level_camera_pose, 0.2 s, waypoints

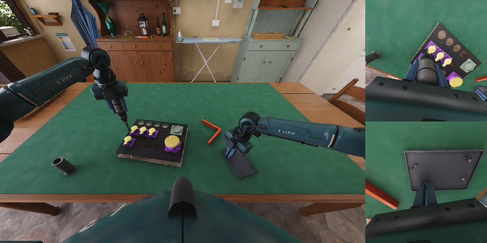R 226 524 313, -12 99 -7, 46 -1 -89, 6. L -273 333 418, 0 100 1, 97 0 26, 35. Base. Head 0 44. Camera 541, 0 70 72, 100 0 0
R556631328488599493546499411006 L432583354500600501597500526035 B500500500 E500500

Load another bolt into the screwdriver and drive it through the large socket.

R557631328496600498546500411008 L432583354500600501597500526025
